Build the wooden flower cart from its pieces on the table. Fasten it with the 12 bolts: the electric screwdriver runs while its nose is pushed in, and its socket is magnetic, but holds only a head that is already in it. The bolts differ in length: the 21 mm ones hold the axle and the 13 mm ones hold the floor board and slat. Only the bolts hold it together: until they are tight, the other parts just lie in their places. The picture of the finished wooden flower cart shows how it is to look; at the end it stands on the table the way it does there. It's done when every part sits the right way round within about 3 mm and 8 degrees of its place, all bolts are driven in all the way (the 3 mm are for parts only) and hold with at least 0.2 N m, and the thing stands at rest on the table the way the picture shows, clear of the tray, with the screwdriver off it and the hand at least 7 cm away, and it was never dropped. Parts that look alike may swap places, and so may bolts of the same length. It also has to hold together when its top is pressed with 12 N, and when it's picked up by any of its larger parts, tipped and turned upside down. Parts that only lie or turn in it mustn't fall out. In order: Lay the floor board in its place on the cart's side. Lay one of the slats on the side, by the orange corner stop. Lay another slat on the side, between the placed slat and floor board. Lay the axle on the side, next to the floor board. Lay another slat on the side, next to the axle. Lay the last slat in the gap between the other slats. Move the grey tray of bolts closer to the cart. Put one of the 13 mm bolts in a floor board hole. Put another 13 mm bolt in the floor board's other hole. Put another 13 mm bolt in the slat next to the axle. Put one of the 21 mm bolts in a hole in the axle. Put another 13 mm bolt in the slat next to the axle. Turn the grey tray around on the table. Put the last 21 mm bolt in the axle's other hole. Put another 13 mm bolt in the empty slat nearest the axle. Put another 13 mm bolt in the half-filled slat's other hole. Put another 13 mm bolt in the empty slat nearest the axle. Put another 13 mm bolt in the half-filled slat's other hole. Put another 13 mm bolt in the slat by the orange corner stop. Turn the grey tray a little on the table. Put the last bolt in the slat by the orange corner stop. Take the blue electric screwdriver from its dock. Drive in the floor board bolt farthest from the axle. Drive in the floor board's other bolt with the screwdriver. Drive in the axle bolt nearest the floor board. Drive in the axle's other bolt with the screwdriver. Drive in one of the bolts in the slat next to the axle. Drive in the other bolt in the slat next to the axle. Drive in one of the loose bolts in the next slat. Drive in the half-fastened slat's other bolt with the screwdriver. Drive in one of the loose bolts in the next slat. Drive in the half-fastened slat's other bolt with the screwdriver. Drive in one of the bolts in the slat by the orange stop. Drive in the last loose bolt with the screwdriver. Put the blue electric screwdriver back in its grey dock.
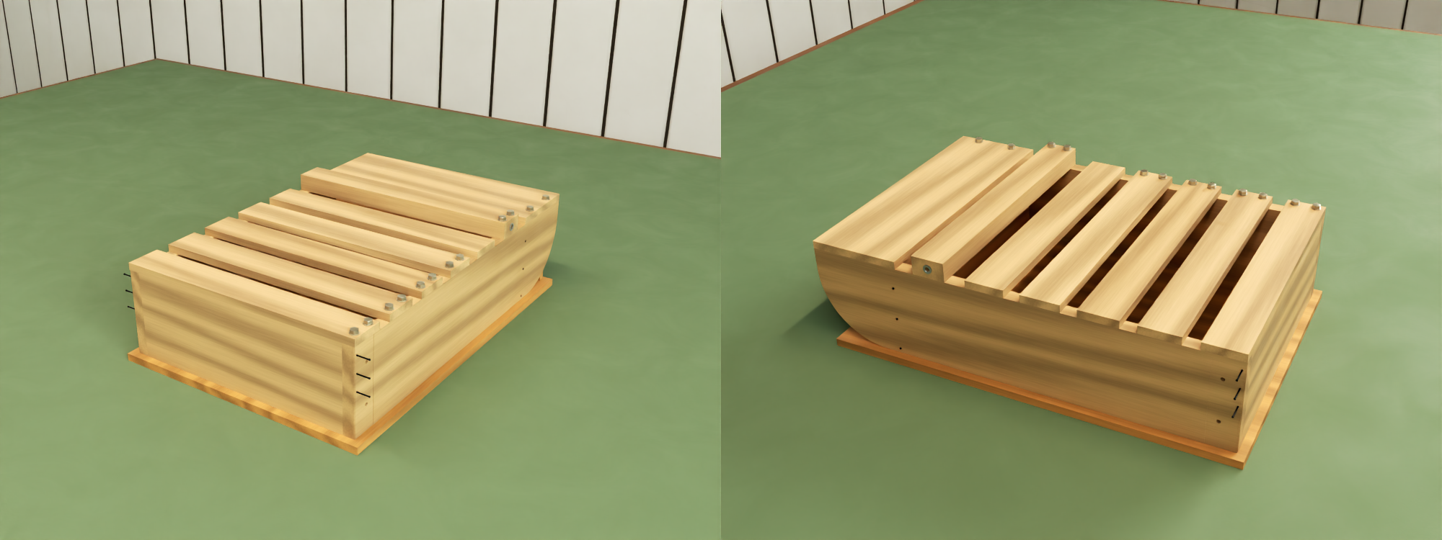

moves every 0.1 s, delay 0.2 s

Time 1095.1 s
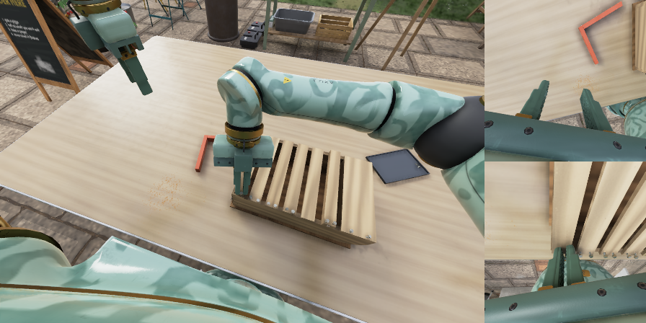C557 R499595290497591460600503499006e569542286 L446558334500600499567500425049e385513296 E518557

hold
hold
hold
hold
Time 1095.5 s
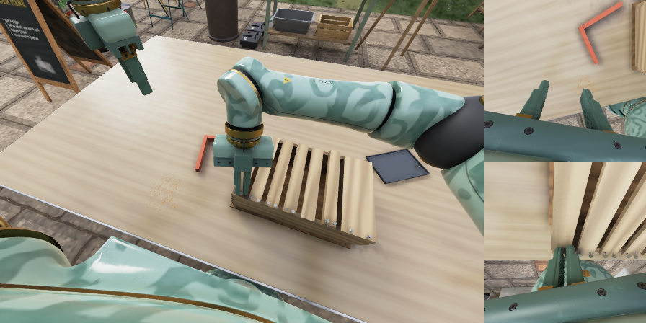C557 R499595290497591460600503499006e569542286 L446558334500600499567500425049e385513296 E518557

hold
hold
hold
hold
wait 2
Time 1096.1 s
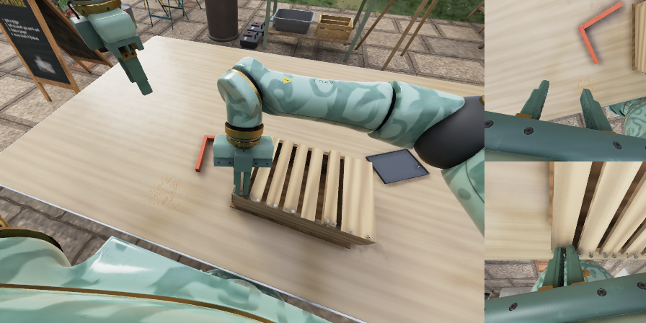C557 R499595290497591460600503499006e569542286 L446558334500600499567500425049e385513296 E518557

hold
hold
hold
hold
hold
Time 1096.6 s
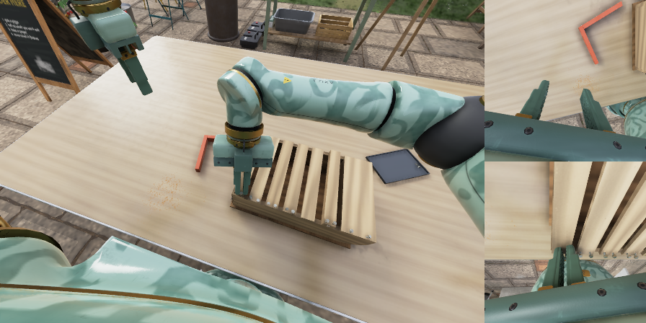C557 R499595290497591460600503499006e569542286 L446558334500600499567500425049e385513296 E518557

hold
hold
hold
hold
hold
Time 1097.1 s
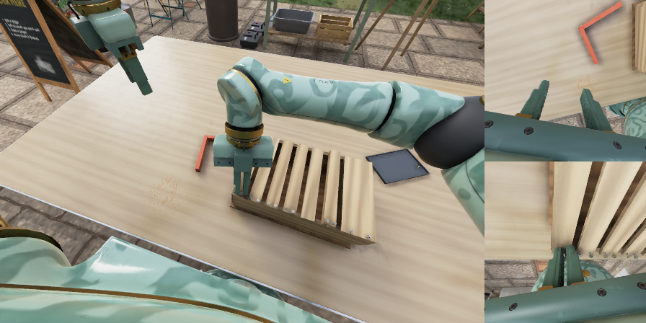C557 R499595290497591460600503499006e569542286 L446558334500600499567500425049e385513296 E518557

hold
hold
hold
hold
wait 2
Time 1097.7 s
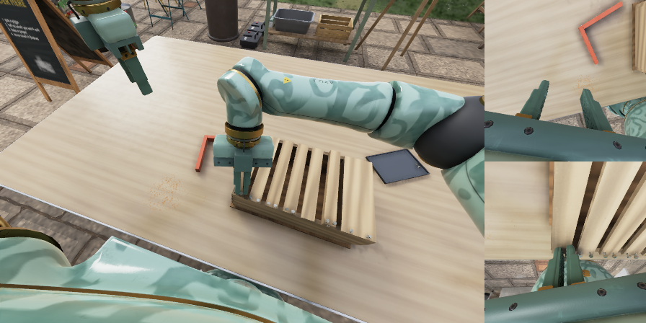C557 R499595290497591460600503499006e569542286 L446558334500600499567500425049e385513296 E518557

hold
hold
hold
hold
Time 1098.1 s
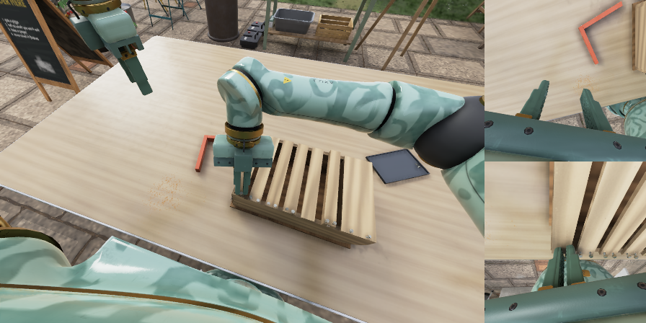C557 R499595290497591460600503499006e569542286 L446558334500600499567500425049e385513296 E518557

hold
hold
hold
hold
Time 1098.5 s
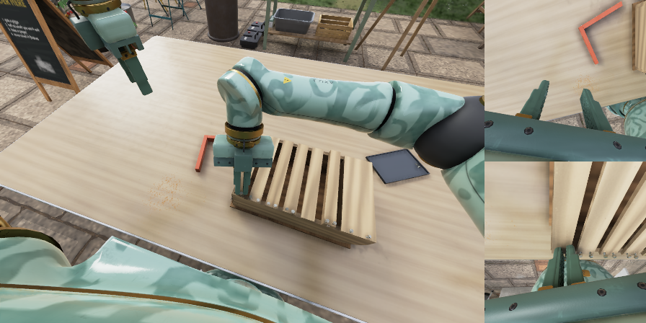C557 R499595290497591460600503499006e569542286 L446558334500600499567500425049e385513296 E518557

hold
hold
hold
hold
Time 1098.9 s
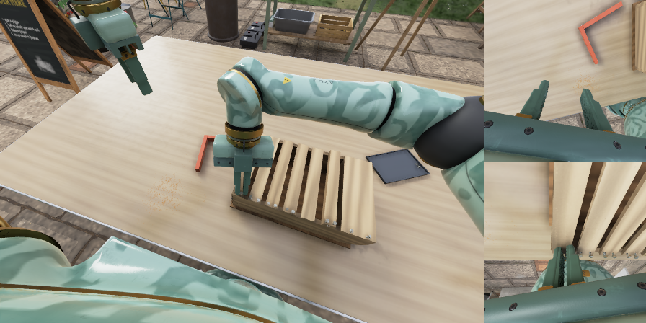C557 R499595290497591460600503499006e569542286 L446558334500600499567500425049e385513296 E518557

hold
hold
R500500499500500500505
hold
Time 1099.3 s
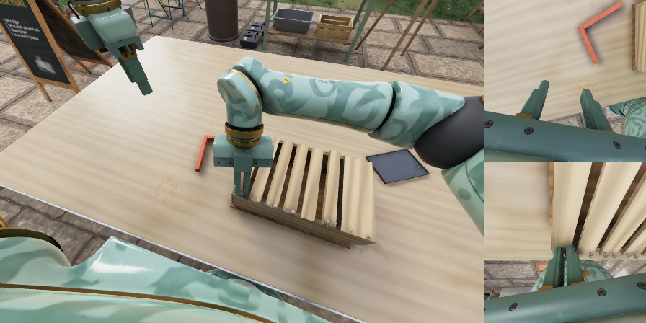C557 R499595290497591460600503499006e569542286 L446558334500600499567500425049e385513296 E518557

hold
hold
hold
hold
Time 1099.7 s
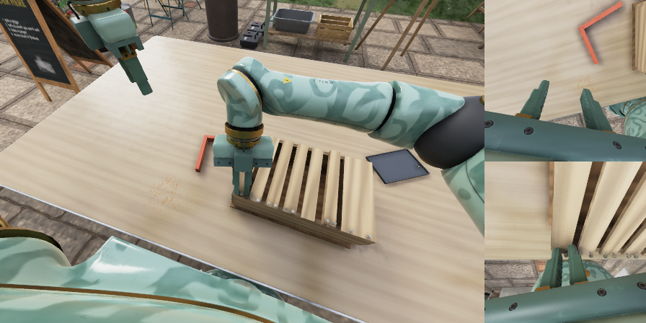C557 R499595290497591460600503499011e569542286 L446558334500600499567500425049e385513296 E518557

R500499500
R500497500
R500494500
R500491499
R501489499
